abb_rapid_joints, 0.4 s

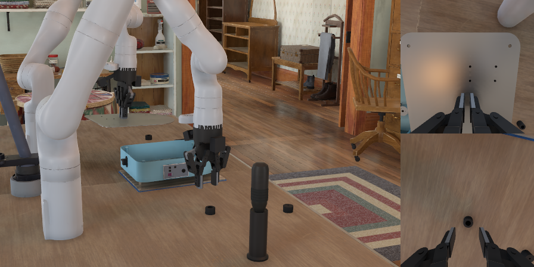R joints 1 27 -2 117 2 36 102, 432 -311 94, -1 0 -100, 96 28 -1, 42. L joints -37 34 -81 121 35 61 105, 328 224 176, -6 -1 -100, -21 98 1, 7. Camera -65 -1671 565, 32 92 -24, 94 -33 1
T_ROB_R: MoveAbsJ [1.4,27.5,-2.0,117.2,1.9,35.9,101.7], vmax, fine, tool0;
T_ROB_R: g_MoveTo 42.0;
T_ROB_L: MoveAbsJ [-36.9,33.7,-80.7,121.0,35.2,61.0,105.4], vmax, fine, tool0;
T_ROB_L: g_MoveTo 7.5;

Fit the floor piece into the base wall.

T_ROB_R: MoveAbsJ [0.1,29.9,-1.1,117.8,1.0,32.5,100.3], vmax, fine, tool0;
T_ROB_L: MoveAbsJ [-19.9,35.6,-75.3,110.8,35.7,65.0,101.4], vmax, fine, tool0;
T_ROB_L: g_MoveTo 0.0;
